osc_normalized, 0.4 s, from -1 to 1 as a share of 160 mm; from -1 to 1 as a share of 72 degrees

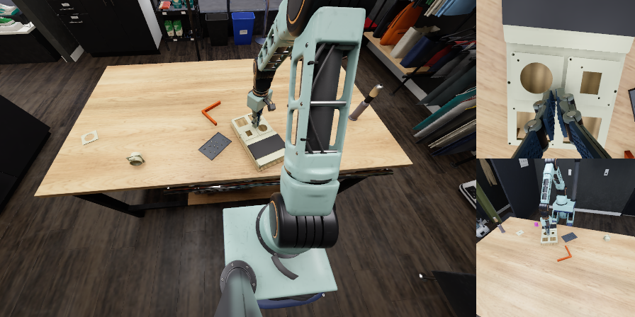R 525 -10 830, 1 0 -100, -65 76 0, 5. Base. Camera -14 129 1428, 50 -5 -86, -9 -100 0

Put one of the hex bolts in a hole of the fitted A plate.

[-0.009, 0.022, 0.000, 0.004, 0.003, -0.330, 1.00, 0.000, 0.000, 0.000]
